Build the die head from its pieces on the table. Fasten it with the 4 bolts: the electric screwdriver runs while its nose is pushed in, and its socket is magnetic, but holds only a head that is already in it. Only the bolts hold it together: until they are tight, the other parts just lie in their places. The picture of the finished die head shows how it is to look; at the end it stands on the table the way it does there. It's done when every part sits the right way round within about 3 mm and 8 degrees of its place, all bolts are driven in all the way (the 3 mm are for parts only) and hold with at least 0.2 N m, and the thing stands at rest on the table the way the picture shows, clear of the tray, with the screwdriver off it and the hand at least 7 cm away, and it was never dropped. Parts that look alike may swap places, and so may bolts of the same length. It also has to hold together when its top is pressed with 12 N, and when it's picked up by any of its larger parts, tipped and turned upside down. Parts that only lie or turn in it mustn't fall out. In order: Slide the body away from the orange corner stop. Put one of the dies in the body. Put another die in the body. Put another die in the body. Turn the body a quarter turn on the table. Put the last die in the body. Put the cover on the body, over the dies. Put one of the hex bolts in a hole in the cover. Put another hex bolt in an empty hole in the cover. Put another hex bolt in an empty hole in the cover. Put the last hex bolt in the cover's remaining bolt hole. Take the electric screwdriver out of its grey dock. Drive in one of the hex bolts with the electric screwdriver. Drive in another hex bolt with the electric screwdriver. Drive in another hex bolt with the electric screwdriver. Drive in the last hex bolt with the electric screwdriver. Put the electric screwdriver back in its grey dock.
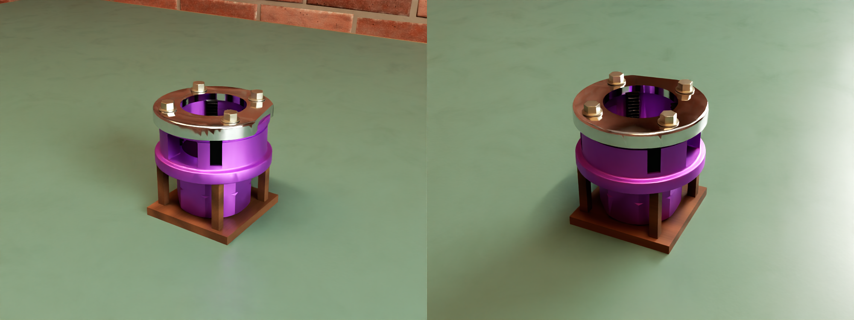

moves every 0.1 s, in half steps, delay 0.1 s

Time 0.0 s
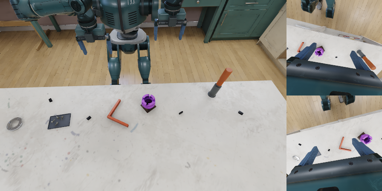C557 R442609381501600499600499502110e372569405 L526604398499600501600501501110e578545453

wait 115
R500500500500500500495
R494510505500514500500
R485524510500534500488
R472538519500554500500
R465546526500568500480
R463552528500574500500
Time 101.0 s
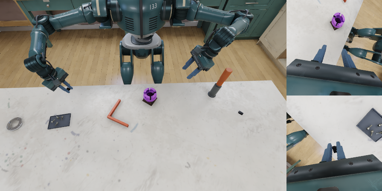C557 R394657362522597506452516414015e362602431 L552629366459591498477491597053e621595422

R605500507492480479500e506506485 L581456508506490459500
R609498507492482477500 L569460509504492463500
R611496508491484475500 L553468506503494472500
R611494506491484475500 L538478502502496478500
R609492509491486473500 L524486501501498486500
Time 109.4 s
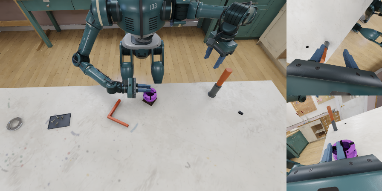C557 R505661366599511502501508400015e396650417 L575615368500600500465500594060e620587421

R500500504
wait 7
R500502500
hold
hold
R502500500500500500500
hold
hold
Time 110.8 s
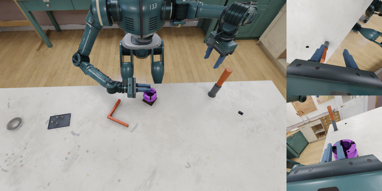C557 R505661366599511502502508400015e396651417 L575615368500600500465500594060e620587421

hold
hold
hold
R500500498
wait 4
R500500498
hold
hold
R500500498500500500514
R500500500500500500506
hold
hold
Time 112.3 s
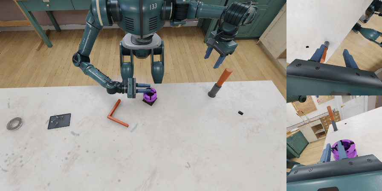C557 R505661366599511502501508400025e396651417 L575616368500600500465500594060e620587421

hold
hold
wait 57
R500488500500500502500 L507510489500504500503
R500466500503500508500 L517524470500512500500
R502454498508502523517 L527540451500522500491
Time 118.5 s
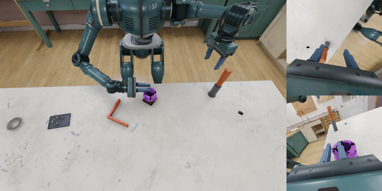C557 R505659366599512502501508400021e396650417 L577617367500600500468500595063e620588421

R501458494515504545500 L535552436500530500500
R499474492520506558540 L541558429498534500492
R499494492523510564534 L545558427498536500500
R499508492521516566540 L553556434500540500500
R497512492521518566537 L565556445500542500500
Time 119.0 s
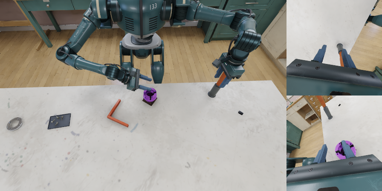C557 R505652365583556502488522403052e391626398 L587631349499600501497499600050e618592415

R495514492519522566540 L576554460498542500500
R493514493517526567500 L584548473498544500500
R493510495515530563525 L589542483498546500503
R493508495512532559500 L591538484498546498500
R494508497508530553500e585448467 L591538484498544498495
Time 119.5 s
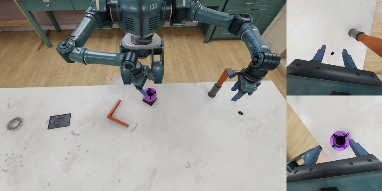C557 R503656363532595500449517416100e413603380 L611646339499600500542500591053e617597414

R496508496505526546500 L591538482500544500500e493502487
R496506496504522538500 L585546485500542500500
R496502498501516528500 L571556488498536498500
R498502500500510518500 L548572493500526498500
L526574495
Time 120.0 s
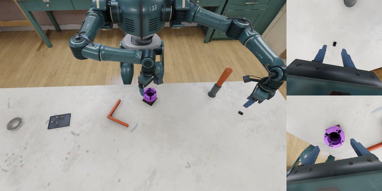C557 R502657362501600500432501427100e427597376 L631658336499600500569500573048e614599410

L508564497498504500500
L504550498
L502532498
L500514498
hold
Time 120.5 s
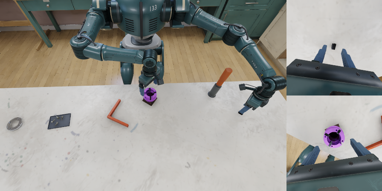C557 R502657362500600500431500427100e429596376 L633672335499600500571501570048e611605407

hold
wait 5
R504508496500502500493
R511528489
R513538489
R507534493
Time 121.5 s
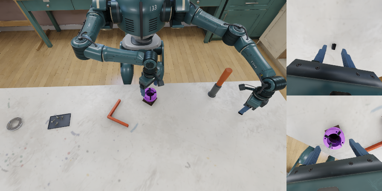C557 R504661361500600500431500428093e431599376 L633672335499600499571501570048e611605407

R502524496
R500514498
R500506498
R500504500
hold
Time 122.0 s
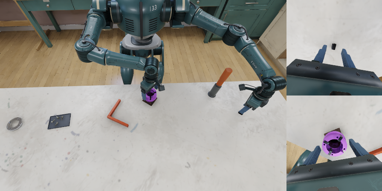C557 R504666360500600500431500428093e432601376 L633672335499600499571501570048e611605407

R500502500
R500500500500500500460
R500500500500500500460
R500500500500500500460
R500500500500500500460
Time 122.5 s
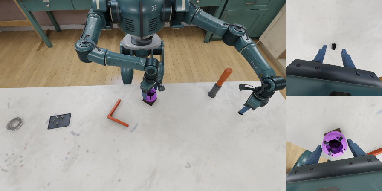C557 R504666360500600500431500428078e432601376 L633672335499600499571501570048e611605407

R500500500500500500460
R500500500500500500490
R500500500500500500490
R500500500500500500490
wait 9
R500500500500502500500
R500496500500516500500
R500492500500534500500
R500492500500548500500
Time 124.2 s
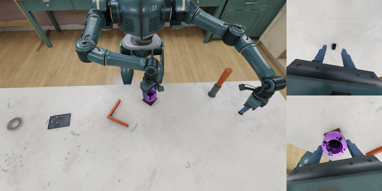C557 R504666360499600500422500437075e431601376 L633672335499600499571501570048e611605407

R500492500500554500500
R502494500500558500500 L500500502
R502494500500560500500
R502494502500558500500
R500494500498558500500
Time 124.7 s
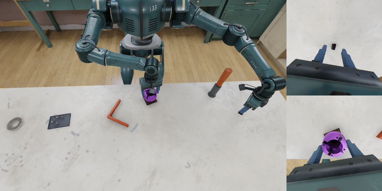C557 R504666360500600501401500487075e432601376 L633672335499600499571501570048e612605407

R500492500498558500500
R500492500500558500500
R500494500500558500500
R502496500500558500500
R502496502500554500500
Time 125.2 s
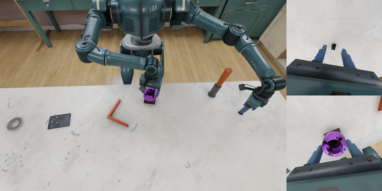C557 R504665360500600500407500536075e431601376 L633672335499600499571501570048e612605407

R500496502500550500500
R500496500500542500500
R500496500500532500500
R500498502500516500500
R498500502
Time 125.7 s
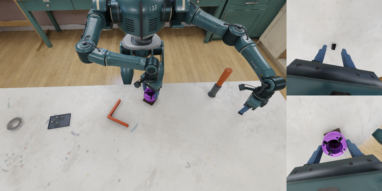C557 R505665360500600501428500569075e432602376 L633672335499600499571501570048e612605407

R498500500
R500500500500500500500
R500500500
hold
R500500500
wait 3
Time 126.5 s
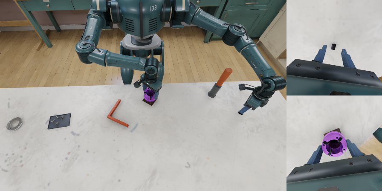C557 R504666360500600501428500569075e431603376 L633672335499600499571501570048e612605407

hold
R500504500500500500517
hold
hold
hold
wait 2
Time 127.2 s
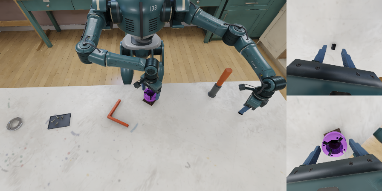C557 R504667360500600501428500569092e432603376 L633672335499600499571501570048e612605407

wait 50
L498506500498500496484
L492524505491500489500
L491538507489500487486
L494538505491500493500
L498528500496500496500
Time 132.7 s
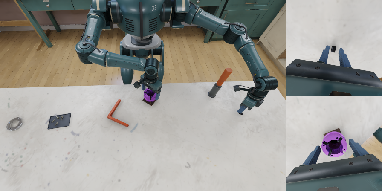C557 R504667361500600501428500569092e431603376 L632677336506600494571500570030e615606412

L500514498
hold
L500500500
hold
hold
hold
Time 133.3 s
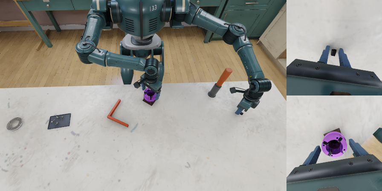C557 R504667360500600501428500569092e431603376 L632680336507599492571500570030e615608413

L500502502
L500504502
L500506500
L500506500
L500504500
L500504500
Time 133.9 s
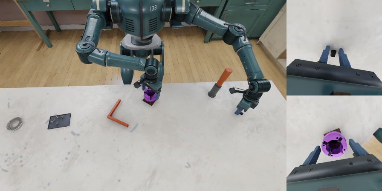C557 R504667361500600501428500569092e431603376 L632681336507599492571500570030e615608413

hold
L500500500
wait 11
L500500500500500500470
hold
hold
hold
hold
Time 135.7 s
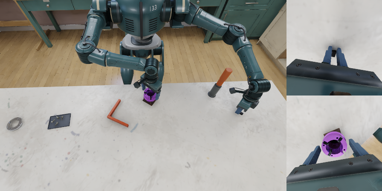C557 R504667360500600501428500569092e431603376 L632681336507599492571500570016e615608413

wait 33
R500498500 L500498500
R500478500500492500500 L498478500
R498454500500482500497 L498452498
R476446503500462500507 L498426500
R450454505500442500495 L498410502
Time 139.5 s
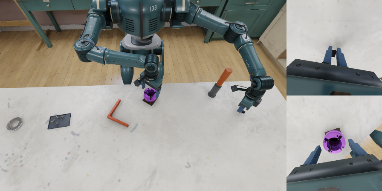C557 R502659361500600500418500557089e429599376 L631672336507599492571500570015e616604414

R426470506500430500500 L478410498500496502500
R410482503500426500495 L451422493500490502500
R404490504500426500500 L427452492500486500500
R406494508502426500495 L409482492500482500500
R405494510502426502500 L401496492498482502500
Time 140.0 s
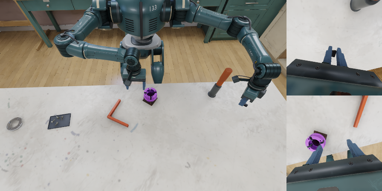C557 R479654362500600500400500493074e406596381 L616655335507599493564501577015e617599414

R401492510500426502496 L399500495498482504500
R400490508500426500500 L398500501499480506500
R404490506500428500495 L396500509501480512500
R410490505500430502500 L395502519502482522500e497500494
R416492505500430502497e441492554 L401504531501482532500
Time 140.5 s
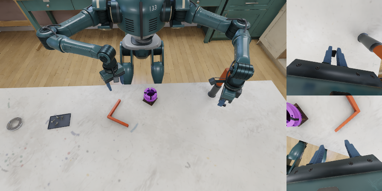C557 R455651364500600500423500436065e387595392 L591655335502600493550505586015e614600411

R422492506500438500500 L404500540504480538500
R434490507500448500500 L402496544507480544500
R446494506500460502500 L402496544507482546500
R458496502500470502500 L402494542507482546500
R478496500500482500500 L402494544509482543500e510508521
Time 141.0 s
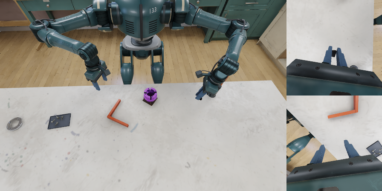C557 R436649365500600499463499407062e374595406 L564655347467594495530516594015e617603415

R492498499502494500503 L403496548513484543500
L403498548513484545500
R500502500500500502495 L402500546513484545500
L404498546515486545500
L410498546514488541500
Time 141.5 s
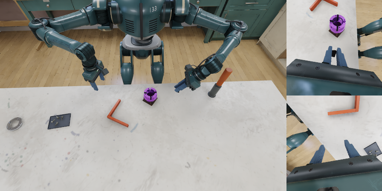C557 R435649365499600500468499405060e373594408 L537655360433574497509512599015e619607420

L422496542514490537500
L434494537511492531500
L448496526509494525500
L460498518508496519500
L477498510
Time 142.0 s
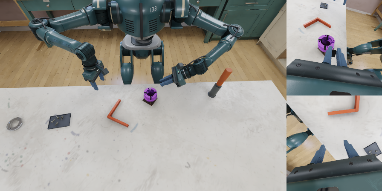C557 R435649365499600500468499405060e373594408 L517654370414551498499501600015e619615421

hold
L500500500500500500500
L502502500
hold
hold
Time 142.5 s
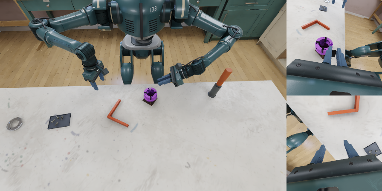C557 R435649365499600500468499405060e373594408 L516654371413550499499500600015e618615421

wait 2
L494500499
L475500493499500494500
L459500488501500490500
L450502485501500488500
L450506485499500488500
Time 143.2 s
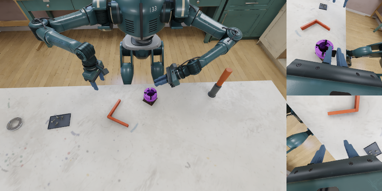C557 R434649365499600500468499405060e373594408 L510654369416554499499500600015e616615416

L457512490499500490500
L469514495
L486510497
L496504500
hold
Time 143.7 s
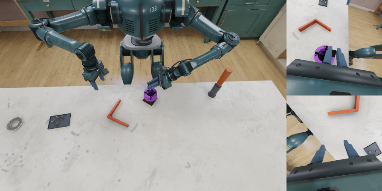C557 R435649365499600500468499405060e373594408 L502657367419559499499500600015e609616407

hold
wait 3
L500504498
L500508498
L500508498
L500506498502500500500
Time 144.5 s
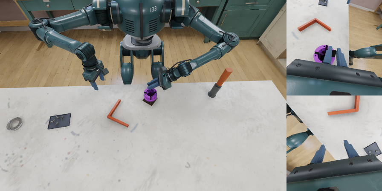C557 R435649365499600500468499405060e373594408 L502658367419559499499500600015e609617407

L500504498502498502500
L500504498502498504500
L500502500503498508500
L500500500503498512500
L500500498502498516500
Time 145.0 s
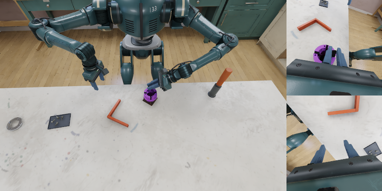C557 R434649365499600500468499405060e373594408 L501659366417555499498498600015e609618408

L502500500502500520500
L502500500503500524500
L502500500503500528500
L504500500503500528500
L504500500503498528500
